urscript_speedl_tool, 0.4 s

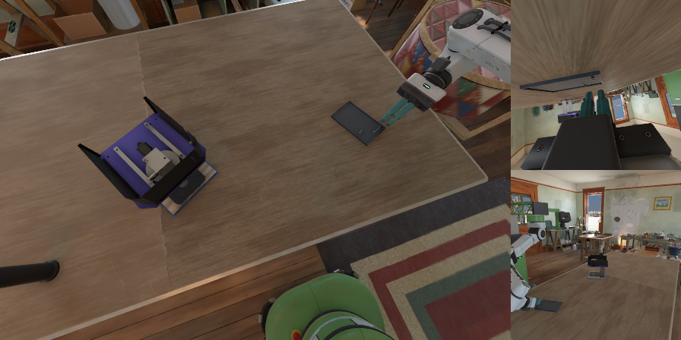R 397 456 341, -65 57 -51, 62 1 -78, 9. Base. Head -20 68. Camera 504, 0 93 37, 100 0 0

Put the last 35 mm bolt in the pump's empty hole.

speedl(in_tool([0.026, 0.003, 0.015, 0.01, -0.01, 0.00]), a=5)
rq_move(229)
set_base([0.000, 0.000, 0.000])
set_head([0.00, 0.00])
